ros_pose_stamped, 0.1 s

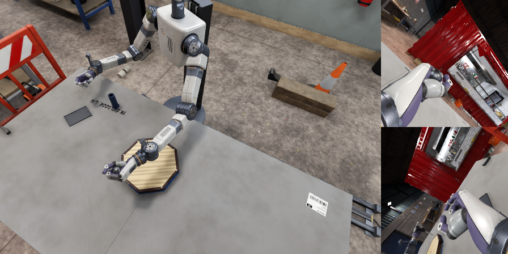R 656 -95 191, 8 97 22, 100 -8 1, 6, tips 18 32 106, 18 62 108, 6 43 74, -10 40 66, -21 39 59. L 795 501 250, 84 -54 6, -53 -84 -14, 0, tips 36 -63 102, 20 -36 71, 6 -34 70, -9 -30 66, -22 -29 65. Base. Camera 703 923 1048, -36 -40 -84, -79 61 5
right_pose: {position: {x: 0.6563, y: -0.0948, z: 0.1910}, orientation: {x: -0.460, y: -0.425, z: -0.575, w: 0.526}}
right_gripper: {position: 0.0055}
right_thumb: {thumb_x: 0.0179, thumb_y: 0.0320, thumb_z: 0.1064}
right_index: {index_x: 0.0183, index_y: 0.0618, index_z: 0.1080}
right_middle: {middle_x: 0.0063, middle_y: 0.0433, middle_z: 0.0742}
right_ring: {ring_x: -0.0098, ring_y: 0.0400, ring_z: 0.0660}
right_little: {little_x: -0.0213, little_y: 0.0393, little_z: 0.0595}
left_pose: {position: {x: 0.7955, y: 0.5006, z: 0.2503}, orientation: {x: 0.642, y: -0.240, z: 0.711, w: 0.156}}
left_gripper: {position: 0.0000}
left_thumb: {thumb_x: 0.0357, thumb_y: -0.0633, thumb_z: 0.1025}
left_index: {index_x: 0.0197, index_y: -0.0357, index_z: 0.0706}
left_middle: {middle_x: 0.0055, middle_y: -0.0343, middle_z: 0.0705}
left_ring: {ring_x: -0.0086, ring_y: -0.0300, ring_z: 0.0660}
left_little: {little_x: -0.0216, little_y: -0.0285, little_z: 0.0653}
base: {forward: 0.0000, left: 0.0000, turn_left: 0.000}

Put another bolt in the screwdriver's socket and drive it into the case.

right_pose: {position: {x: 0.6559, y: -0.0945, z: 0.1911}, orientation: {x: -0.460, y: -0.425, z: -0.575, w: 0.526}}
right_gripper: {position: 0.0054}
right_thumb: {thumb_x: 0.0180, thumb_y: 0.0319, thumb_z: 0.1064}
right_index: {index_x: 0.0185, index_y: 0.0619, index_z: 0.1080}
right_middle: {middle_x: 0.0062, middle_y: 0.0432, middle_z: 0.0742}
right_ring: {ring_x: -0.0098, ring_y: 0.0399, ring_z: 0.0656}
right_little: {little_x: -0.0216, little_y: 0.0388, little_z: 0.0597}
left_pose: {position: {x: 0.7763, y: 0.5301, z: 0.2526}, orientation: {x: 0.644, y: -0.242, z: 0.708, w: 0.156}}
left_thumb: {thumb_x: 0.0344, thumb_y: -0.0657, thumb_z: 0.1014}
left_index: {index_x: 0.0208, index_y: -0.0436, index_z: 0.0551}
left_middle: {middle_x: 0.0054, middle_y: -0.0451, middle_z: 0.0558}
left_ring: {ring_x: -0.0106, ring_y: -0.0415, ring_z: 0.0556}
left_little: {little_x: -0.0226, little_y: -0.0405, little_z: 0.0463}
